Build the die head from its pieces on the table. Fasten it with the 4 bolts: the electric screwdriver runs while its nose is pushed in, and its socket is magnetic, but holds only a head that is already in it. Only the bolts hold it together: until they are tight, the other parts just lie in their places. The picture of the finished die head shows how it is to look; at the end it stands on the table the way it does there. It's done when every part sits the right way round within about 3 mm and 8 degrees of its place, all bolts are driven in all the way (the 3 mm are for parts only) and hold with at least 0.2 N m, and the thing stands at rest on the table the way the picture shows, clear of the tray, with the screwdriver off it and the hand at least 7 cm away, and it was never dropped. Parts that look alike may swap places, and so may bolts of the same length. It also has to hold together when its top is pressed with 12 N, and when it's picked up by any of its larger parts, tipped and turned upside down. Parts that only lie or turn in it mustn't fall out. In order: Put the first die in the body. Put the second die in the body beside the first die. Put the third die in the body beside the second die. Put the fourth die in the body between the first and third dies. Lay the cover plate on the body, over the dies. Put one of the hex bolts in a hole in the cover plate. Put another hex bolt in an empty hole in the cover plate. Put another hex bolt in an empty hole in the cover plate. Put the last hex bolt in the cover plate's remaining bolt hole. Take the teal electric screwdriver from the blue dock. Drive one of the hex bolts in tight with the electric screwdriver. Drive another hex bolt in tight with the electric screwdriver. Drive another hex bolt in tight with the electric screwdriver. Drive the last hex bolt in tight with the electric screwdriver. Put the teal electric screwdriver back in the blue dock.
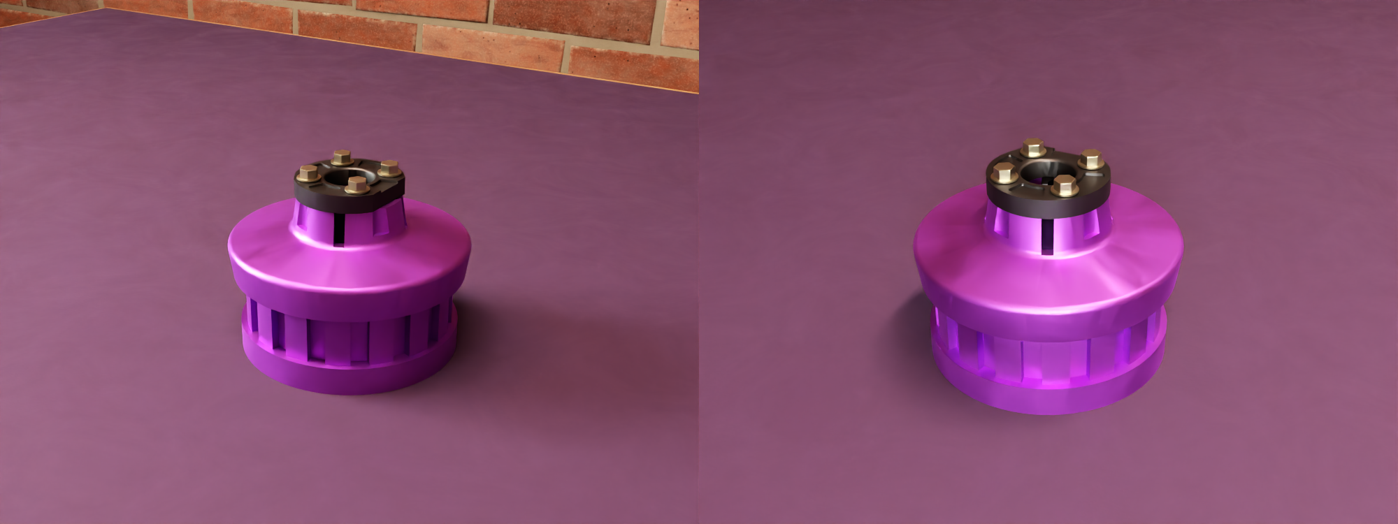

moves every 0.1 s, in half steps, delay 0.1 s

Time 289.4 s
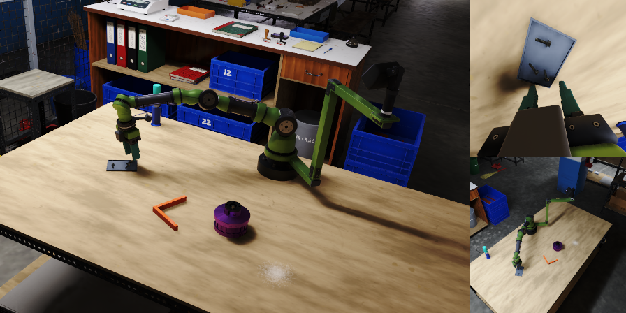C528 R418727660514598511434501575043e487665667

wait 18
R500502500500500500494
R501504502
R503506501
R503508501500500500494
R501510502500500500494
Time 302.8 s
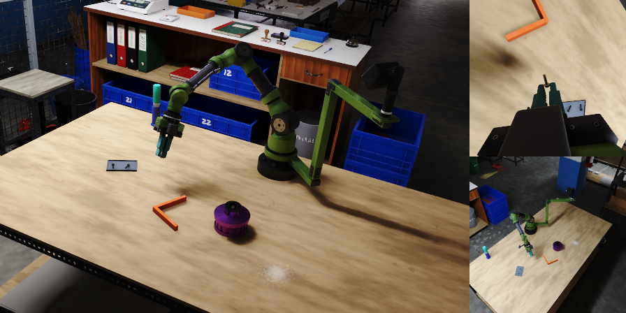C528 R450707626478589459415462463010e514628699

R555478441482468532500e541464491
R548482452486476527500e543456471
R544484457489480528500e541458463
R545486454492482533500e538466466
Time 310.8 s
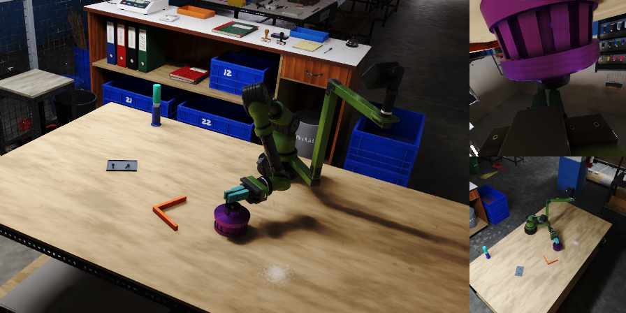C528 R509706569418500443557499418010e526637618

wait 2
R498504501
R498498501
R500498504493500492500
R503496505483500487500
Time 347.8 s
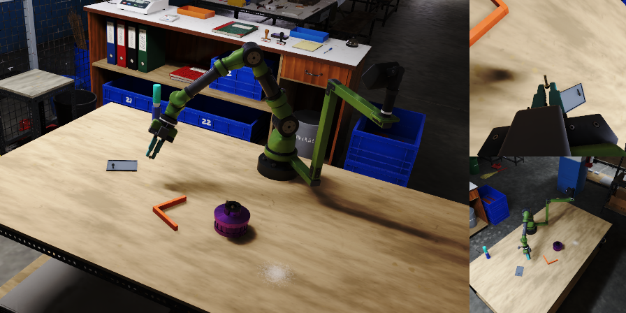C528 R440711631460584465411456495011e522616661

R541480468501482525500e534480533
R523490484501490513500
R515492486502492511500
R515492486502492511500
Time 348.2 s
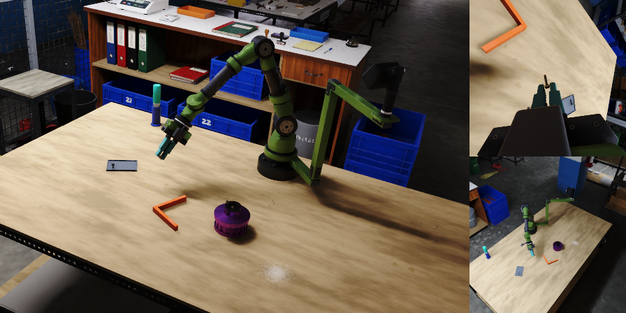C528 R448706624450577460421441485011e531610668

R517494485501494509500
R518492487501494509500
R521496488502492508500e511496510
R518496487502492511500e519492481
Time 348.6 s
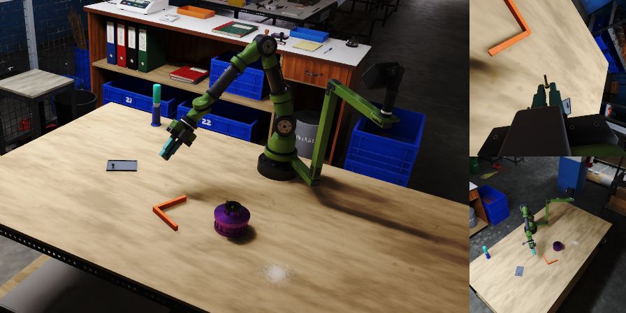C528 R452705622447574458426436480011e533609672

R517490482502494515500
R523486477504492519500
R526488477504492519500
R526488477504492519500
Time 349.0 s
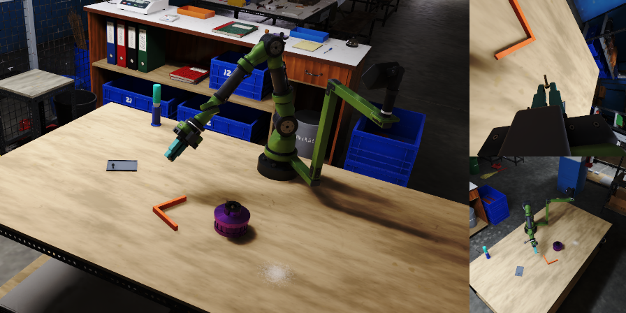C528 R457703617442569457434429474011e539607666

R528488476507492519500
R531490474508492521500
R537488468512492523500
R540488466514492527500
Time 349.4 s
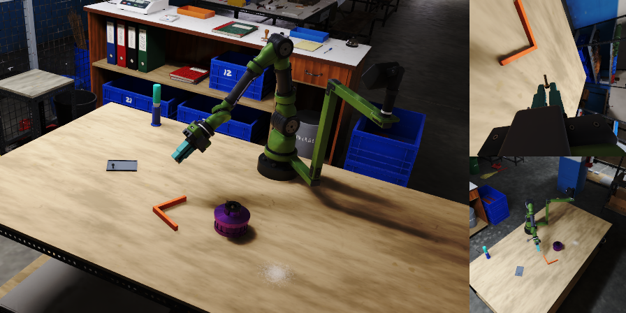C528 R464701612435562456447422467011e545606661

R545488466515490528500
R548490464519492528500
R549490461523494530500
R555492455527494533500
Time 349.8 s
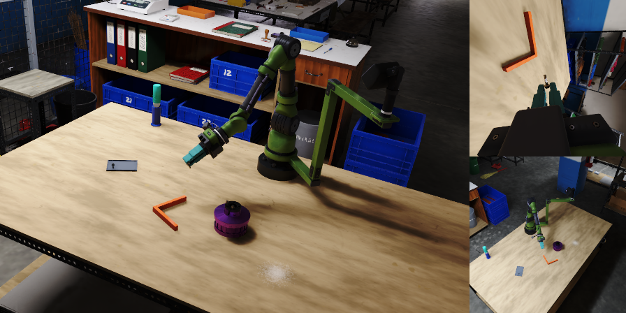C528 R474698604426553459467418453011e552605658

R562494451533494536500
R568496450539496537500
R571498448543498537500e508518437
R573502447545500536500e500526427
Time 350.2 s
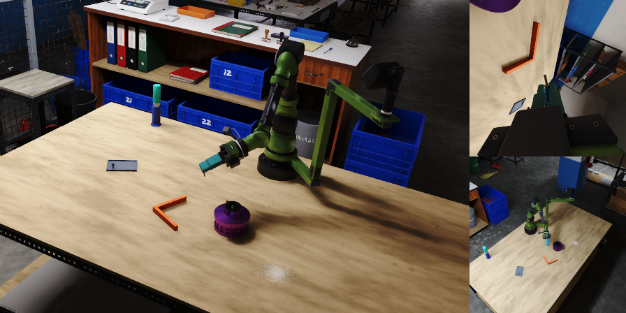C528 R488697593414540468492428431011e555607650

R574508448547502535500e494534417
R573514451547502532500e491544412
R571518452549504531500e491556407
R562518456542506526500e493560415
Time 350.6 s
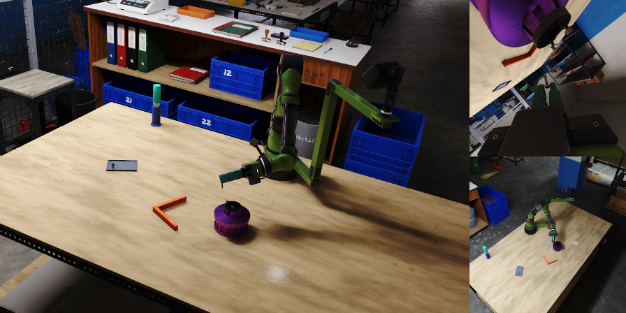C528 R504699581406527481506457410011e554614632

R548520467531504521500e496554432
R530520480520502514500
R513518490510500505500e493526474
R502514496
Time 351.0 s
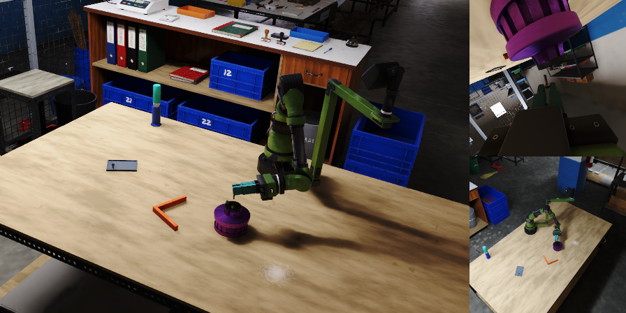C528 R514703575402517488508479403011e554625617

R499508498e486510492
hold
hold
R500500500
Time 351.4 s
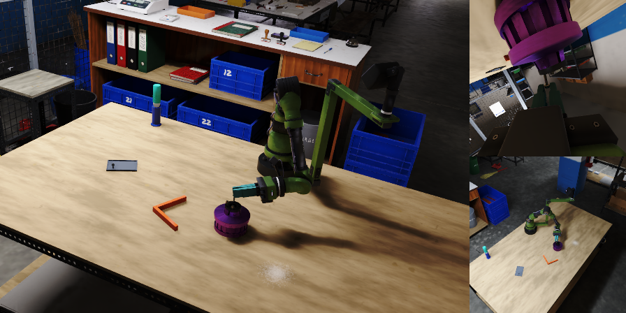C528 R514705575402518488508479403011e551628615

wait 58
R500504500
R503506501502500499500e488508496
R503506501
R500506500e487508494
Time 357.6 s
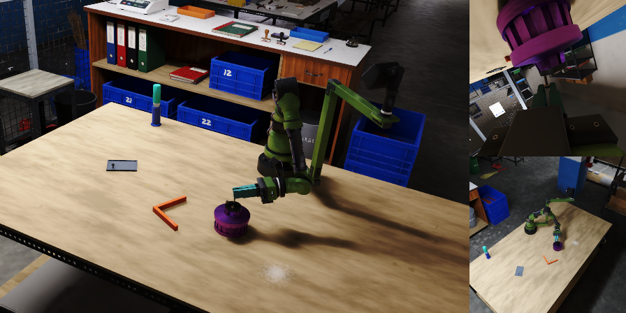C528 R514706575402518488508480402011e550628615

R501506502
hold
R500506504
R500504504
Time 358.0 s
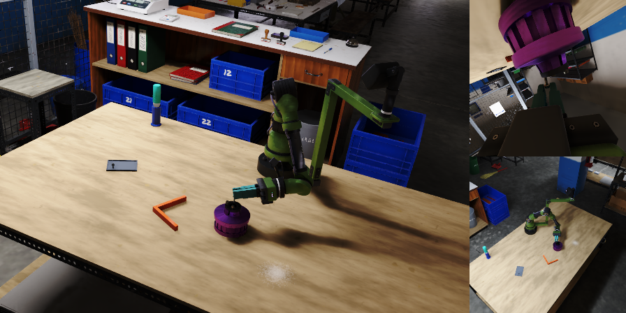C528 R514706575402518488508480402011e549629615

R499502503510500501500
R500502500522500501500
R502502496527502502500
R501504495527502502500
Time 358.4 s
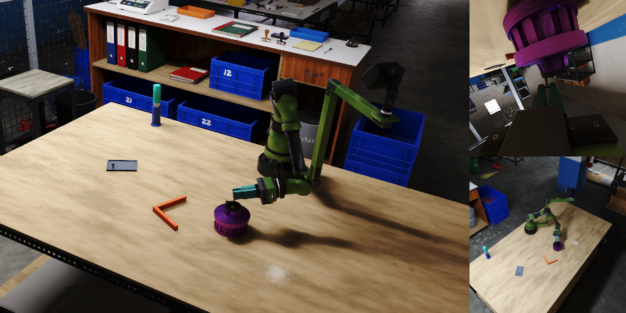C528 R514707575402518489509489401011e548629614

R501504495520500502500
R501502497510500501500
R500500500
hold
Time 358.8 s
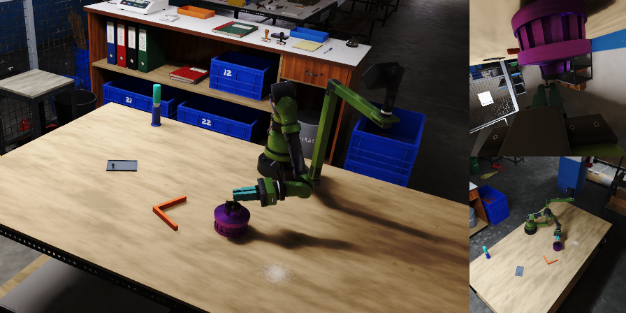C528 R514707574402518492509501400010e548631613

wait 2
R500502500
R501508502
R501510502
R501510502
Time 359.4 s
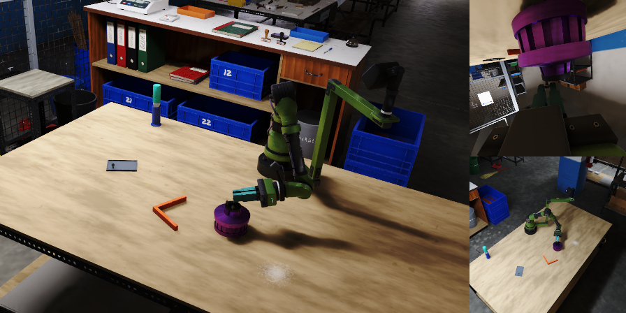C528 R514708574402518492509501400010e548632613

R501508502
R501506502502500499514
R501504502502500499506
hold
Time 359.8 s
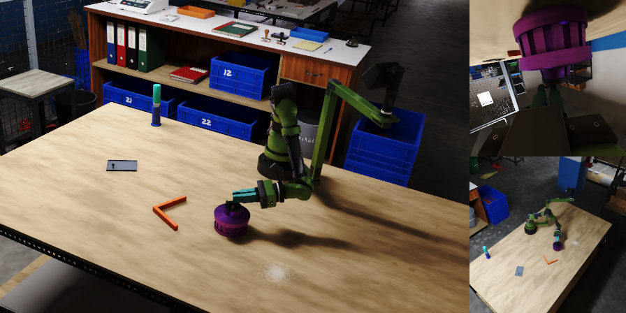C528 R514709574402518491509501400010e548632612

R501502502
R500500500500500500494
R500500500
hold
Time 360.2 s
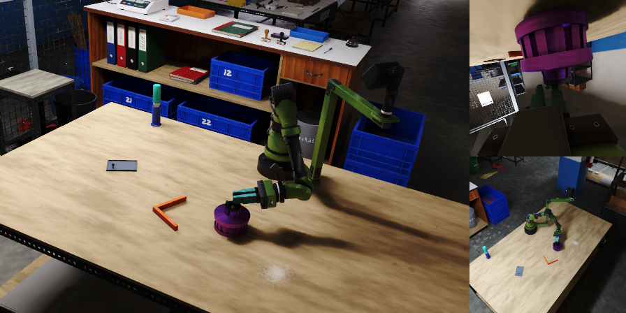C528 R514710574402518492509501400016e548633612

hold
hold
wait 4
R500500500499500498503
hold
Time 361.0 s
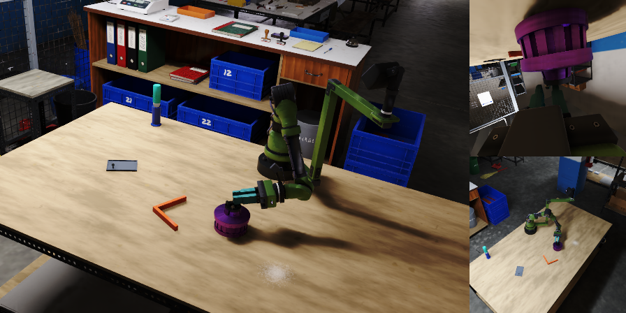C528 R514710574402518492509501400018e548633612

R500500500500500500500
hold
R500500500500500500495
hold
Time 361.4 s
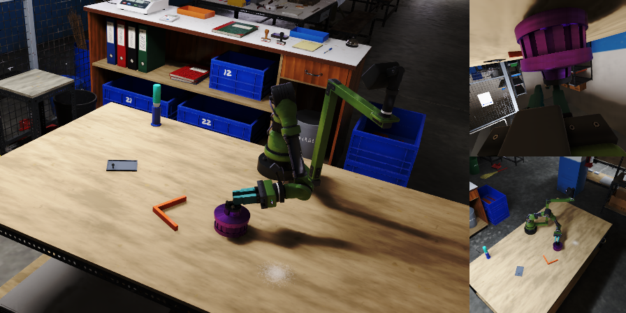C528 R514710574402518492509501400021e548632612

hold
R500500500500500500505
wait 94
R502496499
R503490498
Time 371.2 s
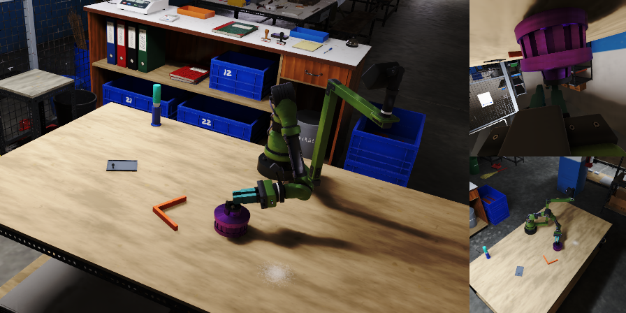C528 R514710574402518492509501400016e548632612

R503480501497500499500
R500470504492500495527e491476524
R489464513481502488500
R474462523468502482500
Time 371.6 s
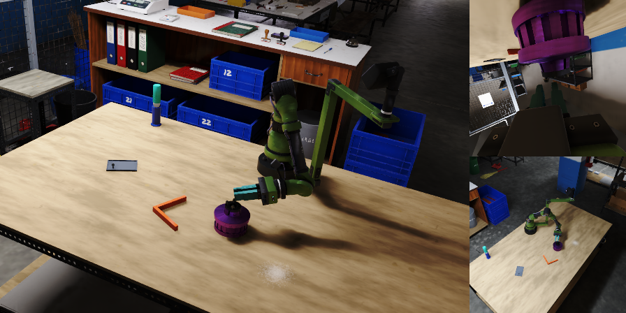C528 R515705574402520491509498400016e547629615

R460462527456500478500
R448464529450500472500
R441466534449500470500
R438468537447498471500
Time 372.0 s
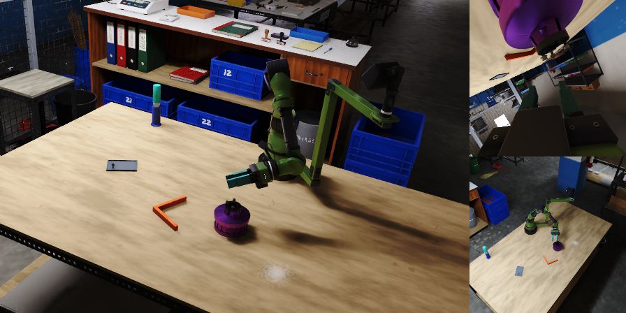C528 R506697580407532484505466406043e543616633

R437470538446494469500
R436470537448490468500
R441474534456490473500
R450482530466490479500
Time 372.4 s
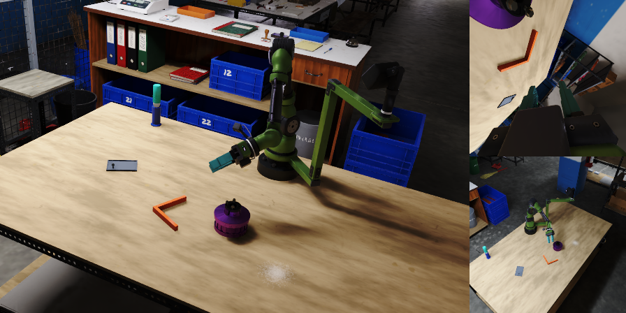C528 R492690588417542465496432427043e550606657

R456486524471490483500
R458488523475490485500
R462490523479490485500
R464490522482490485500
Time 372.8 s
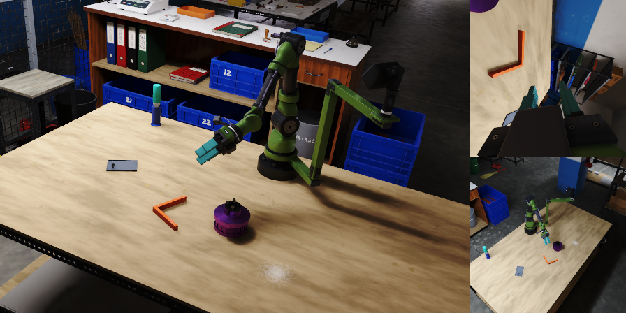C528 R482686594426543449490417445043e557604665

R462490523481490488500
R461492524481488488500
R457494526485488486500
R452498529486486485500
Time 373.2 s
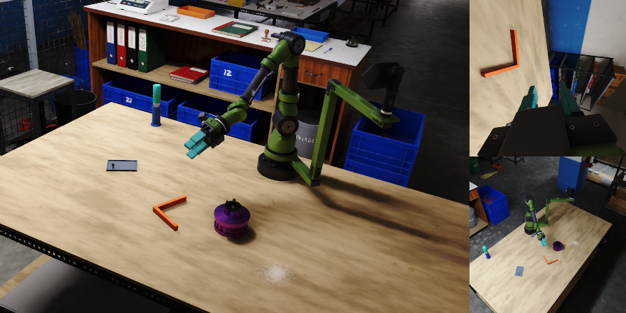C528 R473684599434542438485412456043e555604666

R447500532486486485500
R438504540490484483500
R427510546496484481500
R422518552504488479500
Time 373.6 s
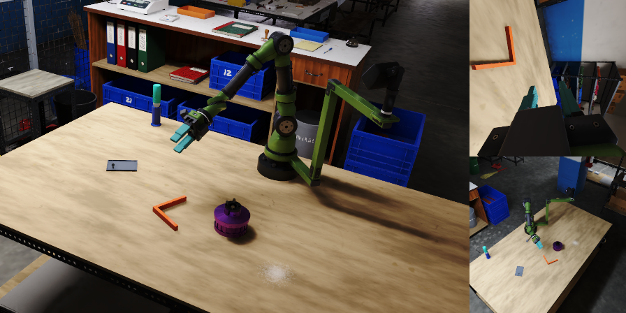C528 R461684607446543428479410463043e545606669

R420524553508490479500
R421530555514496477500
R422538557520502476500
R424542553523508477500
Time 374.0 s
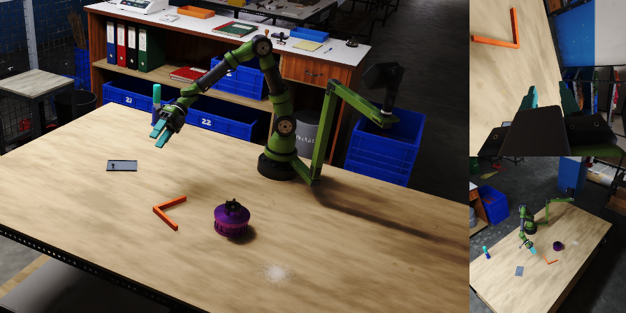C528 R443689619459554427468416456043e528611673

R424546553528514476500
R426548552531520474500
R427552553530528472500
R432554553530534472500
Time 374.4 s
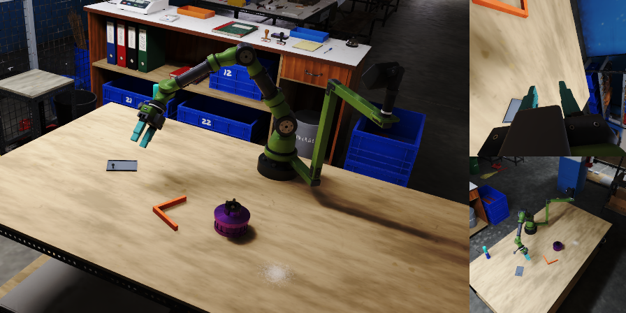C528 R424700632466577446446437444043e512623667

R433554552530538472500
R435554551528542473500
R441556550527544475500
R449550543523542479500
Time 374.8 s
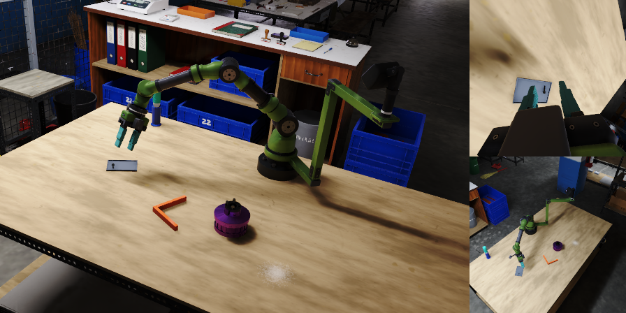C528 R411711642471591471423460451043e502634659

R455546534519538481500
R464544526514530485500
R473546521510522489500
R484536512507514496500
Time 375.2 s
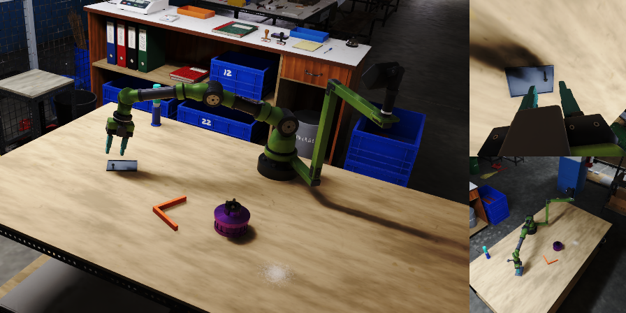C528 R401723651482598492406481471043e488663659

R492524502
R496510498
R498504501
hold
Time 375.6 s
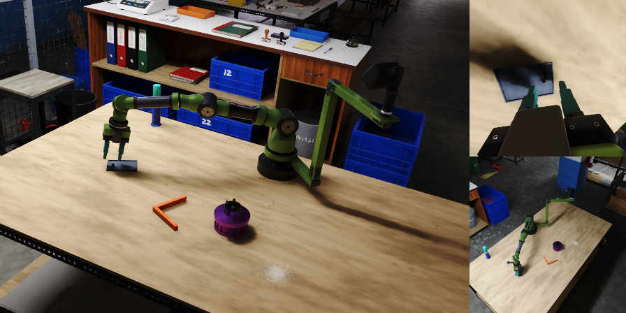C528 R399728652483598495405482475043e487666659

R500500500
hold
hold
hold
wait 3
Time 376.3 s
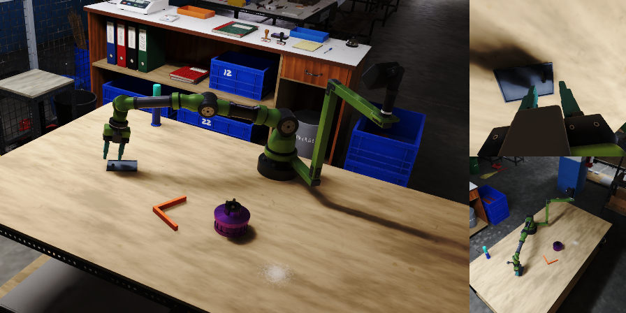C528 R399728652483598495405482475043e487666659

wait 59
R500500500500500500494
R500502500
R501506502
R504508502501500497500
R504508500
R504510500
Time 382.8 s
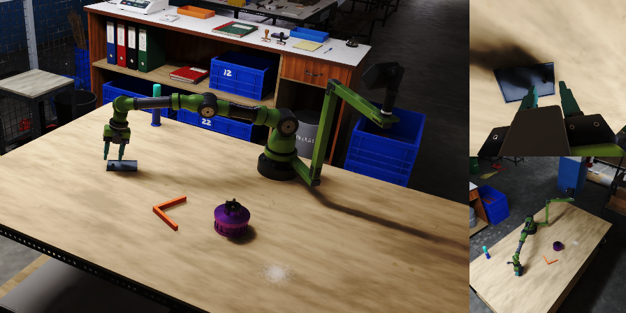C528 R400729652484599495405483475043e487667659

R503510501
R501512502
R500514500501498497494
R500514500
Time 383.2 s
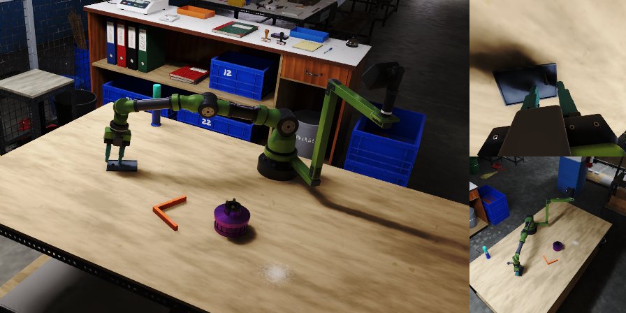C528 R400732652485599496405484474031e487668659

R498512501500500500494
R499508498
R501506497500500500494
R500502500
